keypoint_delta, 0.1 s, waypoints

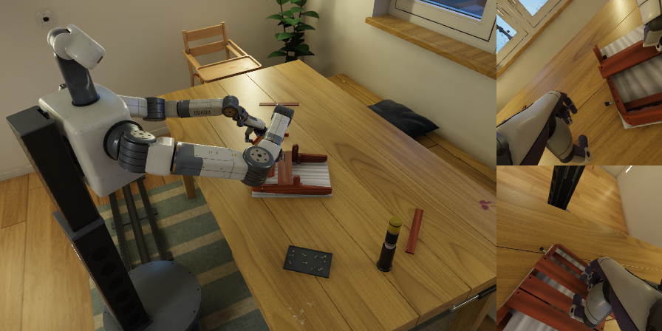R 34 946 1171, 31 95 -1, -95 31 10, 11, tips 17 29 106, 18 65 107, 7 45 63, -10 43 56, -22 42 51. L -25 979 1373, 0 100 0, -97 0 -23, 28, tips 16 -17 107, 16 -77 108, 6 -44 74, -10 -40 66, -22 -39 60. Base. Camera 1037, -4 63 78, 100 7 0

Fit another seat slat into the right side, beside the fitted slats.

R500501501487505500509498498t502507497i501492497m500500500r500499500l501500500 L501501501503499498494499497t500500500i500500500m500500500r500500500l500500499 B500500500
